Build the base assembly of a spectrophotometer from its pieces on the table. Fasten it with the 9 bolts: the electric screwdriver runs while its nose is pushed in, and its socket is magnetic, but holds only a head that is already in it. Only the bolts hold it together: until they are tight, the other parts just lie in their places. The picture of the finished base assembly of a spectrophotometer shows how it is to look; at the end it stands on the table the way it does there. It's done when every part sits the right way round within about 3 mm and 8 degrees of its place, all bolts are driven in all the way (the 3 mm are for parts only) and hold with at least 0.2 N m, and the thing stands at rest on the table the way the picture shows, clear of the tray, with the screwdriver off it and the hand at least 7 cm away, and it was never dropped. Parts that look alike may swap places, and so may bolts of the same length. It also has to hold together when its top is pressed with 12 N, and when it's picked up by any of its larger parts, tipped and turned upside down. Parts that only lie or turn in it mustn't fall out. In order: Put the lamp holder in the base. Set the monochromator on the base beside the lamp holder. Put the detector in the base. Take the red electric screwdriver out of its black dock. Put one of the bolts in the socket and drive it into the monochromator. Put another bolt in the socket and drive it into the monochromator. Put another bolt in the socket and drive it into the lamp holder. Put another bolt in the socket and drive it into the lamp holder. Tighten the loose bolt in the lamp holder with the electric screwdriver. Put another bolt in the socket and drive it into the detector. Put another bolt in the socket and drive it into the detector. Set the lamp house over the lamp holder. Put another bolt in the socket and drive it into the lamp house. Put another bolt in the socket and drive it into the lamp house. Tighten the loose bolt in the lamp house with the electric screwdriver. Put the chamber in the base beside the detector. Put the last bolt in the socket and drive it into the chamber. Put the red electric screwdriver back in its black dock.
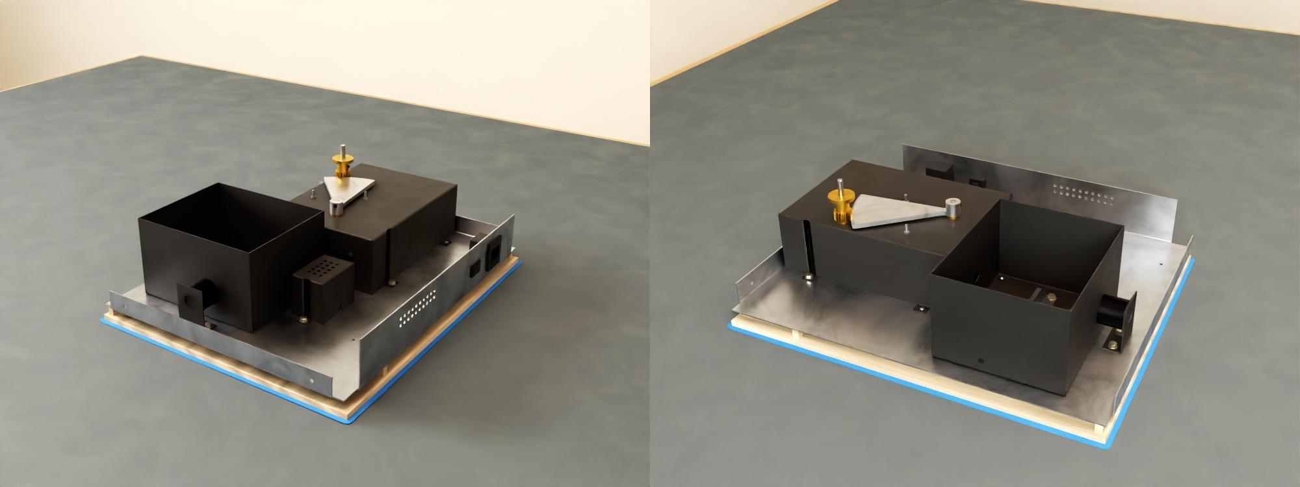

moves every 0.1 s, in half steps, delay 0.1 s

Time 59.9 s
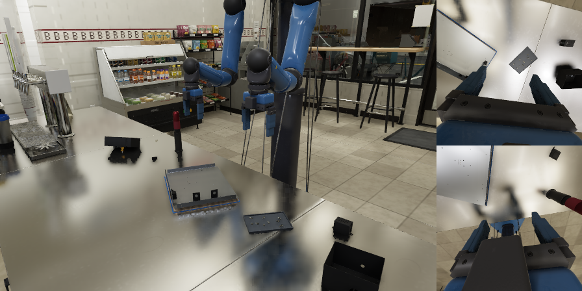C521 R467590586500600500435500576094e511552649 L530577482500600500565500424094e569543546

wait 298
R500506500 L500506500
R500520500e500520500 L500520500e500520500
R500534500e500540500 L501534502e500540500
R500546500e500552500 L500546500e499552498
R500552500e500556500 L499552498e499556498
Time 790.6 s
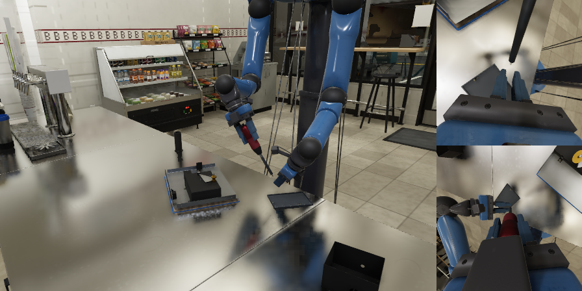C521 R527594506540587472425549544036e535554595 L553635501470580552562475574016e611561534

R486484505501500502500
R474478509502502503500
R460474517502506506500
R443474525503508510500
R429478532502510513500
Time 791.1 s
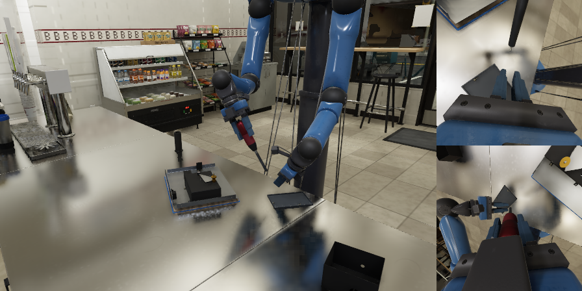C521 R522589508537589472425546546036e534554595 L553635501470580552562475574016e611561534

R420482537505512516500
R414488542506514518500
R412494543506514518500
R411498544508514517500
R412500546509516518500
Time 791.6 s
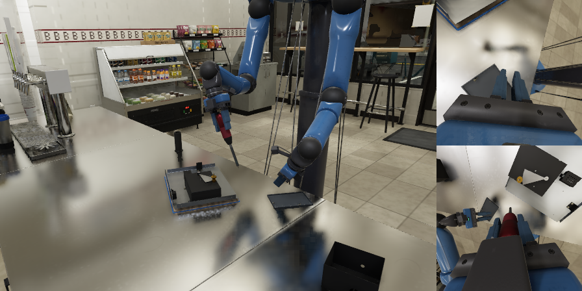C521 R499586518519594473425532557036e530554598 L553635501470580552562475574016e611561534

R412502546509516518500
R412506546510514517500
R413510544510514517500
R415514543510514517500
R424514539510512513500
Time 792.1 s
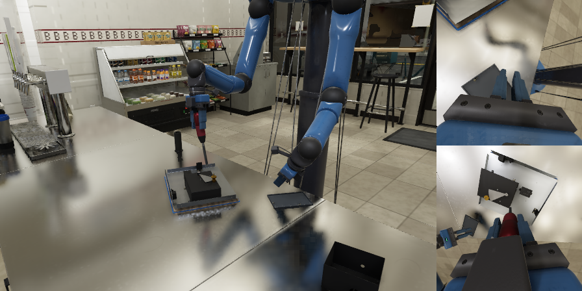C521 R472588532498598481430512571036e524553600 L553635501470580552562475574016e611561534

R438512531508510511500
R455510523507508510500
R472506516505506506500
R484502509
hold
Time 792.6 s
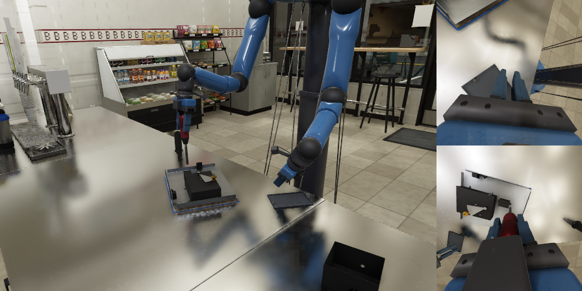C521 R459592539489599488435502576036e521552601 L553635501470580552562475574016e611561534

hold
hold
hold
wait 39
R500500500
R502506499
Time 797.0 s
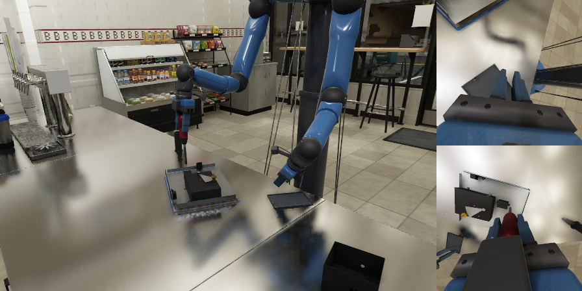C521 R458592539489599488436502576036e521552601 L553635501470580552562475574016e611561534

R502514499
R502526499
R503532498
R503532498
R502528499
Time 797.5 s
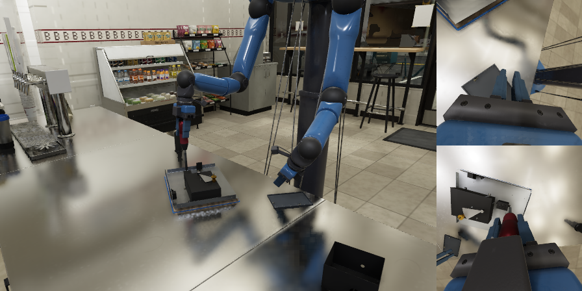C521 R458600538489599488436502576036e522553601 L553635501470580552562475574016e611561534

R502518499
R502508499
hold
hold
hold
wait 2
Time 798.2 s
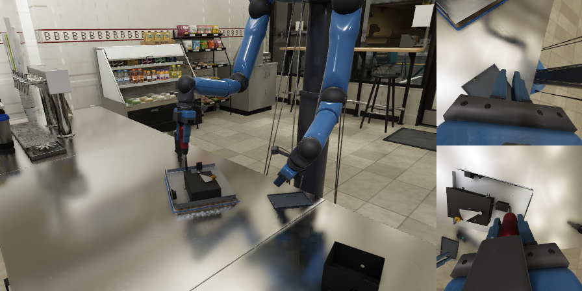C521 R458603538489599488436502576036e522553601 L553635501470580552562475574016e611561534

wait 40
R500498497
R502498496
R502500496
R502500496
R502500499
R500500500
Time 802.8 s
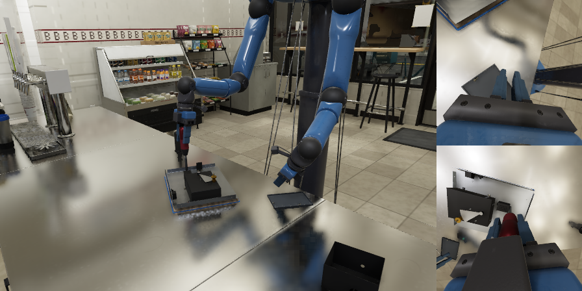C521 R459604537489599488436502577036e522552601 L553635501470580552562475574016e611561534

R501502502
R503502500
R503504500
R501502502
hold
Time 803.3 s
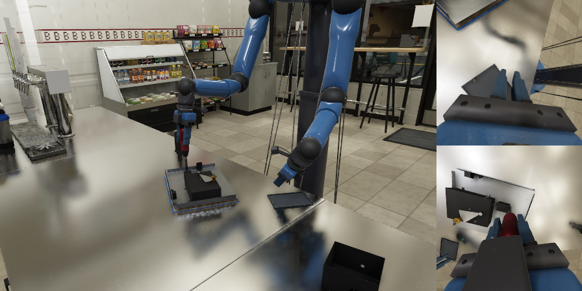C521 R459605537489599488436502576036e522553601 L553635501470580552562475574016e611561534

R500498500
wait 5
R501496502
hold
R500496503
hold
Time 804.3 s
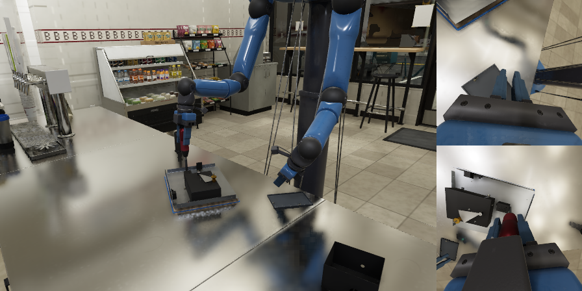C521 R459605537489599488436502576036e522553601 L553635501470580552562475574016e611561534

hold
R501500502
R501502502
R503502500
hold
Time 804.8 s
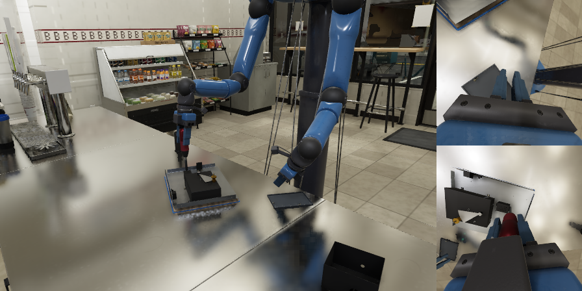C521 R459606537489599488436502576036e522553601 L553635501470580552562475574016e611560534

R500502500
R500502500
hold
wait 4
R500498500
R501494502
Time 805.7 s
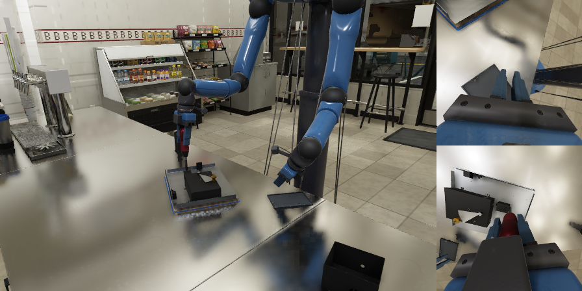C521 R459606537488599488436502576036e522553601 L553635501470580552562475574016e611560534

R500494500
R500494497
R500496497
R502498499
R502500499
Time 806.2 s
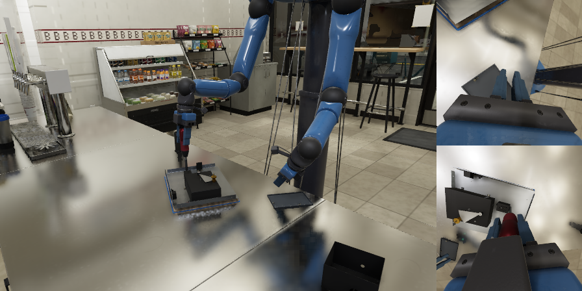C521 R459606537489599488436502577036e522553601 L553635501470580552562475574016e611561534

R500502500
hold
hold
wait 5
R503502500
R501506502
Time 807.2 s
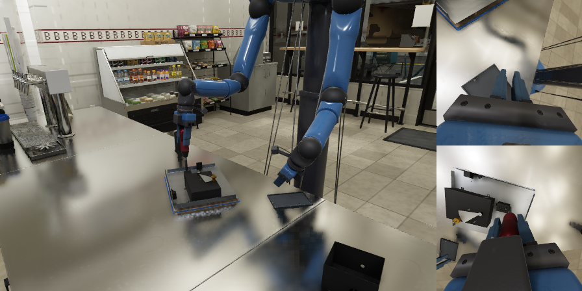C521 R459606537489599488436502576036e522553601 L553635501470580552562475574016e611560534

R501508502
R500510500
R500510500
hold
hold
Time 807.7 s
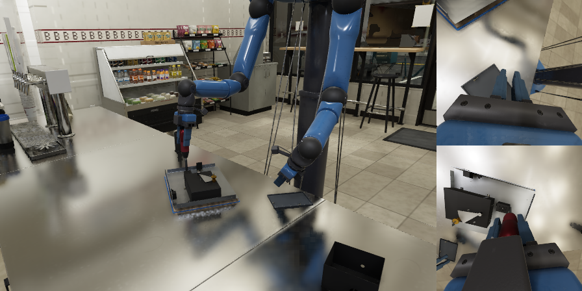C521 R459607537488599488436502576036e522552601 L553635501470580552562475574016e611560534

hold
R501508502
hold
R500508500
hold
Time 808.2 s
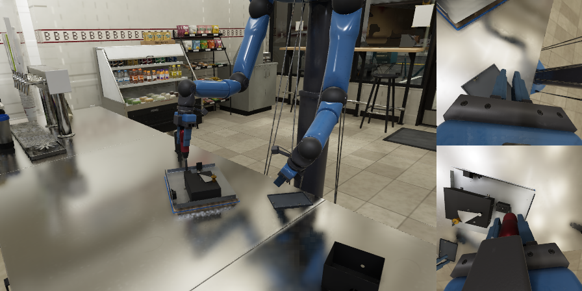C521 R459607537488599488436502576036e522553601 L553635501470580552562475574016e611560534

R500508500
hold
hold
R501508502
hold
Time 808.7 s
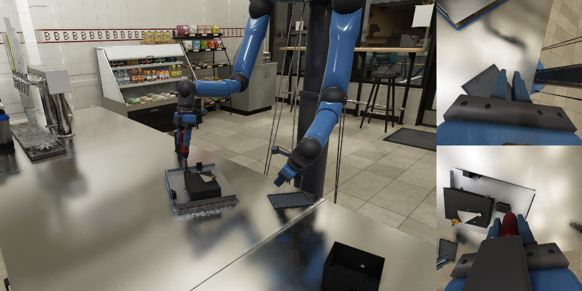C521 R459607537489599488436502576036e522552601 L553635501470580552562475574016e611561534

hold
R500506500
R500502500
R501496502
hold
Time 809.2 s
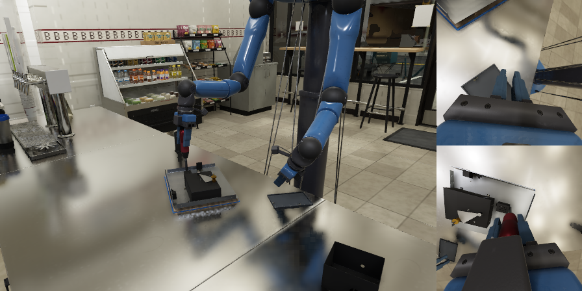C521 R459607537488599488436502576036e522553601 L553635501470580552562475574016e611561534

hold
hold
hold
R500500500
hold
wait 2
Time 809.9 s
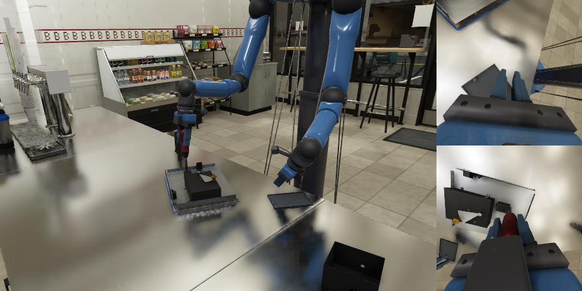C521 R459606537488599488436502576036e522553601 L553635501470580552562475574016e611561534

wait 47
L502500499499502498500
L504502495494506499500
R500496500 L507504490488512501484
R501494502 L514506485482520503500
R501488502 L520508480476528505500
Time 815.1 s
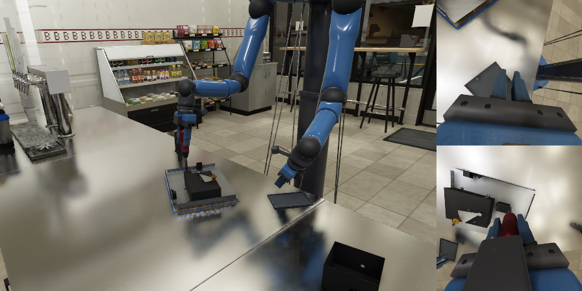C521 R459606537488599488436502576036e522553601 L555636499474584548569481570016e611561534

R500480503 L525510477471536504500
R500472503 L527510473467542502500
R501468504 L527512470464546502500
R500460503 L528512467466548501500
R500454503 L528512467466548498500
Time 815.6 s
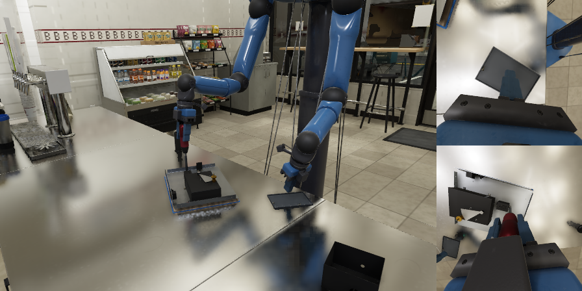C521 R459599538488599488436502576036e522553601 L562639491487595528592501539000e613561537

R498450501 L528512467468548497500
R498446501 L526510468471548494500
R500448503 L524508472474544495500
R500456503 L521506477479536496500
R501464502 L514504482484528495500
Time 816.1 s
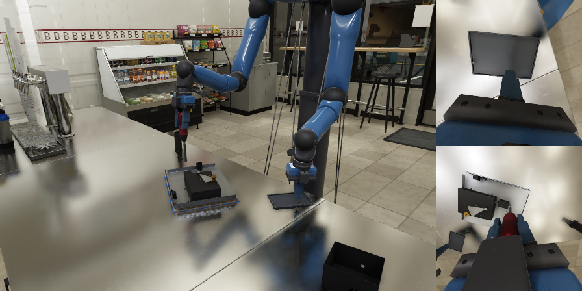C521 R458586538489599488436502576036e520551599 L569642482498600506600502496000e615562541

R500474500 L510502487488520497500
R500484500 L507502492493512498500
hold
hold
hold
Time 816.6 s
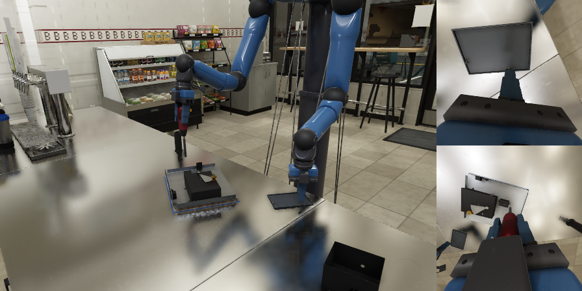C521 R458583538489599488436502576036e519551599 L570643480501600500599499486000e616562542

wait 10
L501500502
L501506502
L500514503
L498518501
L498518501
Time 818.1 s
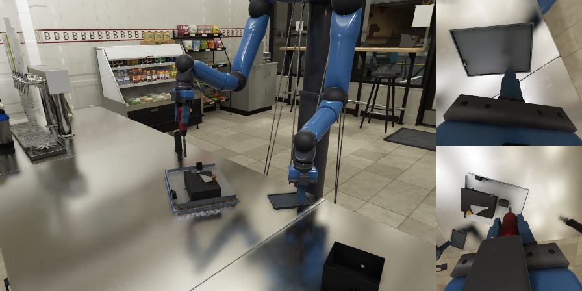C521 R458583538489599488436502576036e519551599 L570645481501600500599499486000e615562541

L500512500
L501506502
L502502503
L502502506
L503502510
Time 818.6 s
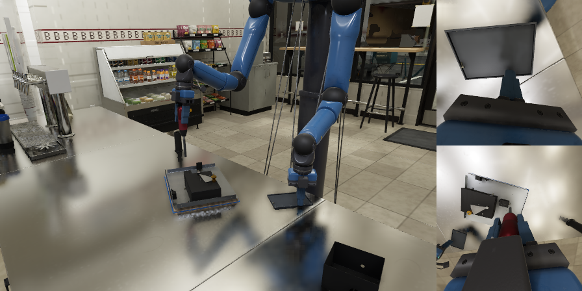C521 R458583538489599488436502576036e519551599 L570647481501600500599499486000e615562541

L504502515
L503504518
L503502518
L506502518
L505502516
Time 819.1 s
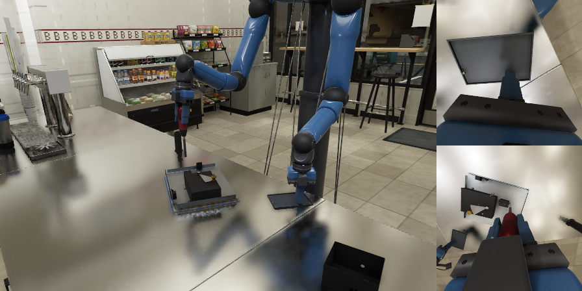C521 R458583538489599488436502576036e519551599 L570647485501600500599499486000e617562544

L505502516
L503502518
L503502518
L503502518
L503502518
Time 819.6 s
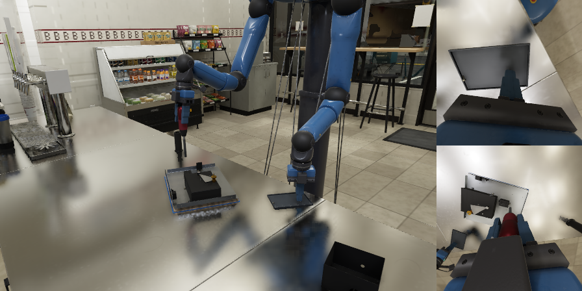C521 R458583538489599488436502576036e519551599 L571647489501600500599499486000e619562547

L504502515
L503502510
L502498506
L501490504
L501480502
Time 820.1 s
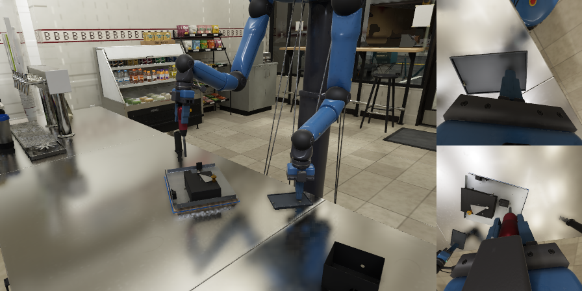C521 R458583538489599488436502576036e519551599 L571646492501600500599499486000e621562549

L500478500
L500482500
L500488500
hold
hold
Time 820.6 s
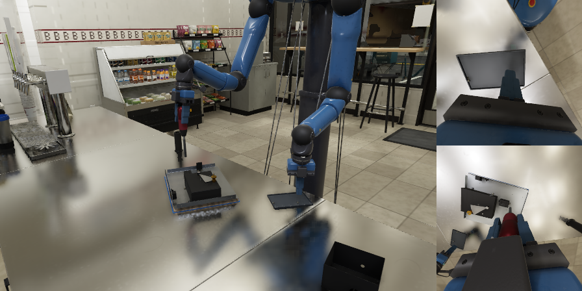C521 R458583538489599488436502576036e519551599 L571643492501600500599499486000e622562550

hold
hold
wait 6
L500498500500506500500
L499498498500516500514
L496496495500526500510
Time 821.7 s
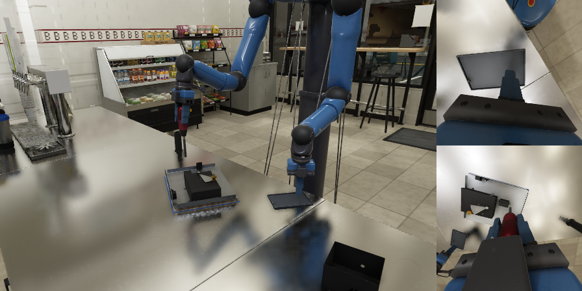C521 R458583538489599488436502576036e519551599 L571642492501600500598499481000e622562550

L495494494500534500500
L492492493500544500500
L491492492500552500500
L493492490500556500500
L493492490500556500500
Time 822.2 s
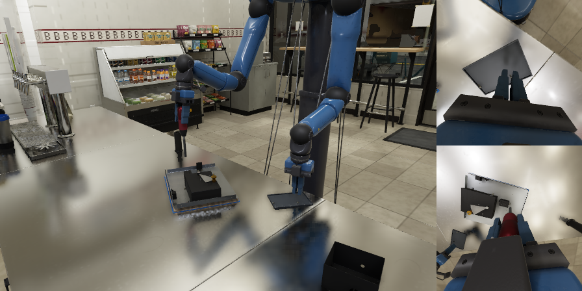C521 R458583538489599488436502576036e519551599 L569641490501600500580499441010e620562548

L490492490500556500500
L490494490500554500500
L494500492500548500500
L495506494500538500500
L496510495500528500500
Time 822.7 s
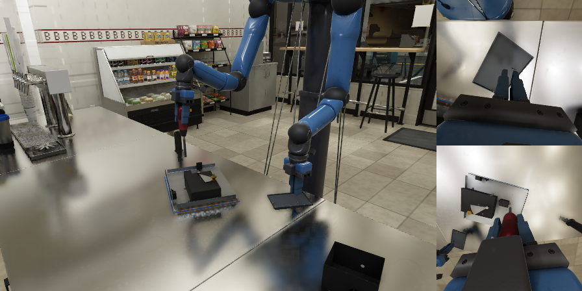C521 R458583538489599488436502576036e519551599 L567640487501600500547500412010e618562546

L498510497500518500500
L500510500500508500500
L500508500
L500504500
hold
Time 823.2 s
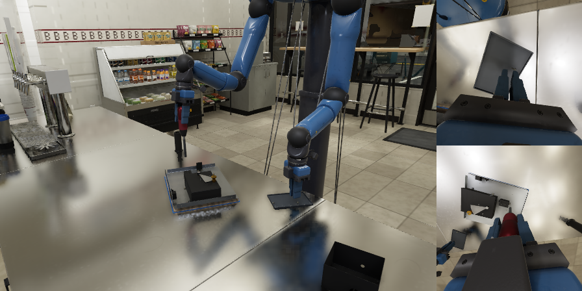C521 R458583538489599488436502576036e519551599 L566643487501600500537500407010e617562544

L501500502
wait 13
L500496500500498500500
L500494500500492500500
L497488500500480500500
L497482500500470500500
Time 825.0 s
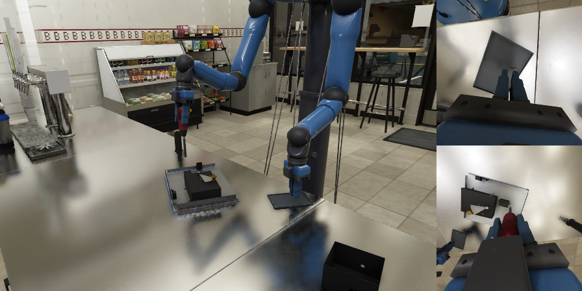C521 R458583538489599488436502576036e519551599 L566641487501600500544500410010e617562544

L497474500500460500500
L497470500500450500500
L496466498500442500500
L496466498500438500500
L494464499500438500500
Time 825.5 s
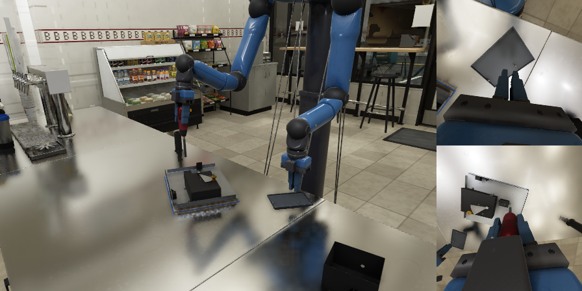C521 R458583538489599488436502576036e519551599 L565633486501600500581499442010e618562545

L494464499500440500500
L494466499500440500500
L494468499500440500500
L496470498500448500500
L497476500500458500500
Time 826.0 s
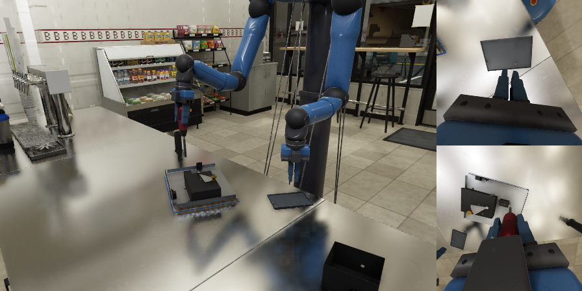C521 R458583538489599488436502576036e519551599 L563625486501600500599499490010e617562545

L498482501500468500500
L500488500500478500500
L500492500500488500500
hold
hold
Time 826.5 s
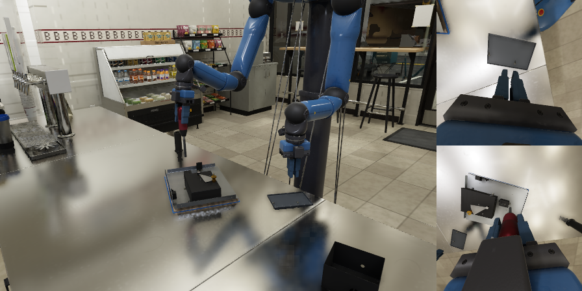C521 R458583538489599488436502576036e519551599 L563621486501600500599499513010e617562544

hold
L502500499
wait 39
L500500500498502501500
L501500502498510501500
L501502502500520500500
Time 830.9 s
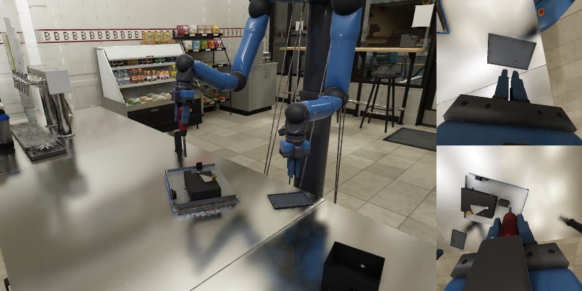C521 R458583538489599488436502576036e519551599 L563621486501600500599499512010e617562544

L501506502500530500500
L504508502500540500500
L505510504500552500500
L504510502500560500500
L504512502500564500500
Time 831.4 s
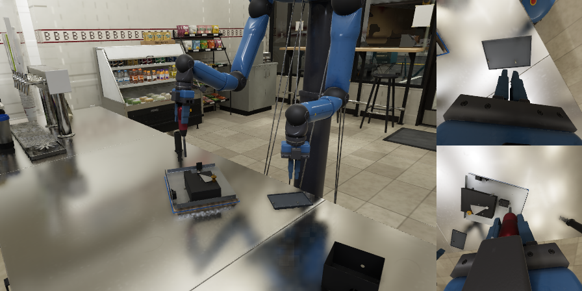C521 R458583538489599488436502576036e519551599 L564623486501600500596499472010e618562545

L505512504500566500500
L505512504500566500500
L504512502500566500500
L502512503500566500500
L502512503500566500500
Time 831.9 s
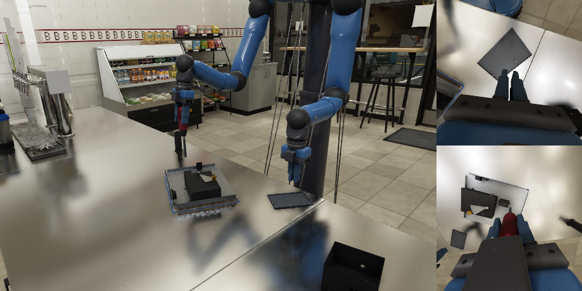C521 R458583538489599488436502576036e519551599 L565627487500600500561500421010e618562546

L505512504500566500500
L505512504500566500500
L505512504500566500500
L505514504500566500500
L505514504500566500500
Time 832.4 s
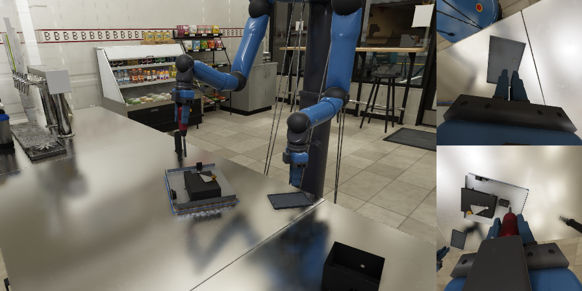C521 R458583538489599488436502576036e519551599 L566631488500600500501500400010e619562546

L504512502500568500500
L504512502500568500500
L504512502500566500500
L505512504500566500500
L505512504500566500500
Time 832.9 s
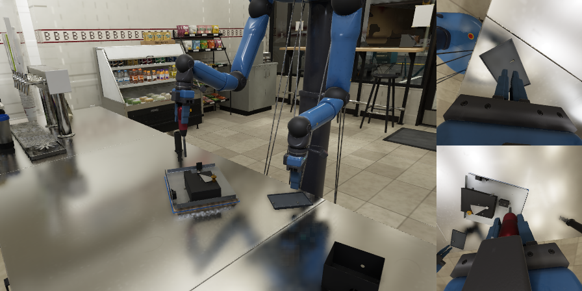C521 R458583538489599488436502576036e519551599 L567635488501600500441501419010e619562547

L505512504500564500500
L505514504500560500500
L504518502500554500500
L501520502498544501500
L501518502498532501500
